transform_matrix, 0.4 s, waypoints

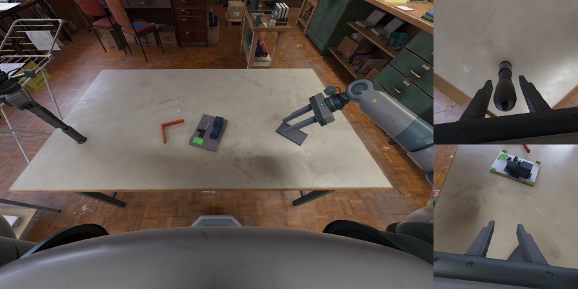R 569 -331 134, 8 64 -76, 99 -11 1, 50. L 579 732 158, 0 0 -100, -67 -75 0, 60. Base. Head -1 56. Camera 125 0 647, 55 -1 -84, -1 -100 0
right matrix: 0.072 0.994 0.078 0.569 0.758 -0.105 0.644 -0.331 0.648 0.013 -0.761 0.134; gripper: 0.050
left matrix: 0.747 -0.665 0.001 0.579 -0.665 -0.747 0.000 0.732 0.001 0.000 -1.000 0.158; gripper: 0.060
base: 0.000 0.000 0.000
head: -0.009 0.986

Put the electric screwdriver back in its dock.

right matrix: 0.072 0.994 0.078 0.569 0.757 -0.105 0.645 -0.331 0.649 0.012 -0.760 0.134
left matrix: 0.746 -0.665 0.000 0.581 -0.665 -0.746 0.000 0.732 0.000 0.000 -1.000 0.167
head: -0.011 0.986
